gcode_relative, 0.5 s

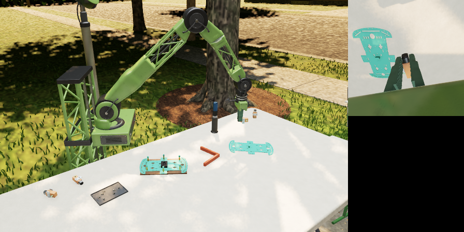R 847 57 873, 0 0 -100, -6 100 0, 17. Base. Camera 426 -1553 1641, 1 91 -41, 100 -2 -2

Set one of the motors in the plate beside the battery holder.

G91 G1 X0.0 Y0.0 Z0.0 A0.0 B0.0 C0.0 S7.7
M100 (base) -111.3 -74.8 -0.9
